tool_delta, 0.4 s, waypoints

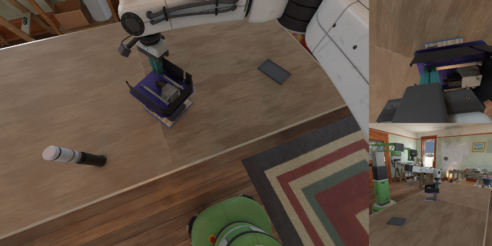R -103 402 381, 0 100 -1, 80 0 -60, 6. Base. Head -20 68. Camera 559, 0 93 37, 100 0 0

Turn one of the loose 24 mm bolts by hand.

R500500500501500516508 B500500500 E499500
